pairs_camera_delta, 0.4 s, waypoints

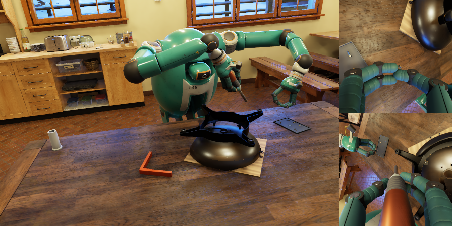R 284 -118 1030, 58 60 55, -50 80 -34, 18, tips 0 -19 146, 12 16 146, -12 17 146. L 531 -30 1178, -42 89 17, -91 -42 -4, 0, tips 0 6 128, 12 -5 129, -12 -4 130. Base. Camera 614, -8 -91 -41

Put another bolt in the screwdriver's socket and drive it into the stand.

R: position x=+61 y=+2 z=+34 rotation rx=+2.8 ry=+2.5 rz=-11.4 grip=-15 thumb thumb_x=+0 thumb_y=+20 thumb_z=-9 index index_x=+0 index_y=-14 index_z=-5 middle middle_x=+0 middle_y=-18 middle_z=-7 | L: position x=-31 y=-16 z=-7 rotation rx=-8.8 ry=+4.0 rz=+10.4 thumb thumb_x=+0 thumb_y=-1 thumb_z=-1 index index_x=+0 index_y=+1 index_z=-1 middle middle_x=+0 middle_y=+1 middle_z=+0 | base forward=+0 left=+0 turn_left=+0.0
